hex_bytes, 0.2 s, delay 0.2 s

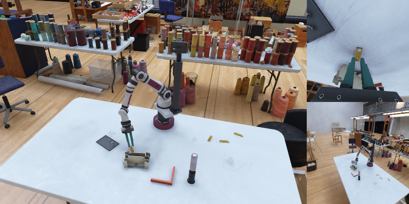R -161 1140 1184, 19 89 -40, 92 -2 40, 15. Camera 1174, 0 55 84, 100 0 0

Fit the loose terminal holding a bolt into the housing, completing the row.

7E88097E271B90E4174C1
